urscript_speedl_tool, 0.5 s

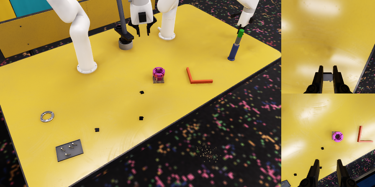R 16 569 961, 10 99 8, 99 -10 9, 37. L 736 846 1436, -1 100 -2, 71 2 70, 20. Camera 1674, 0 73 69, 100 -1 0

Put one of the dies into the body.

speedl(in_tool([0.021, 0.071, 0.109, -0.23, 0.35, 1.61]), a=5) # right
rq_move(210) # right
speedl(in_tool([0.028, -0.211, -0.025, 0.25, 0.00, 0.57]), a=5) # left
rq_move(255) # left
